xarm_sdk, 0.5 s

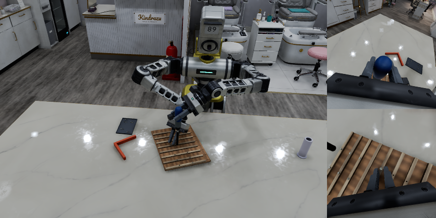R 486 -157 36, 47 -27 -84, -48 -88 2, 14. L 576 -136 275, 35 -78 -53, -91 -41 0, 34. Base. Camera 1492 -57 940, -82 -12 -57, -15 99 0
right.set_servo_cartesian([485.6, -156.5, 36.0, 179.0, -32.8, -28.0])
right.set_gripper_position(110)
left.set_servo_cartesian([575.5, -135.8, 275.5, 179.8, -58.2, -65.7])
left.set_gripper_position(265)
base.move(0.0, 0.0, 0.0)

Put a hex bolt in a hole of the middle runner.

right.set_servo_cartesian([473.3, -170.9, 62.8, 185.5, -29.1, -34.2])
left.set_servo_cartesian([575.4, -135.6, 276.4, 179.8, -58.2, -65.7])
left.set_gripper_position(2)
base.move(-0.1, 0.0, 0.0)
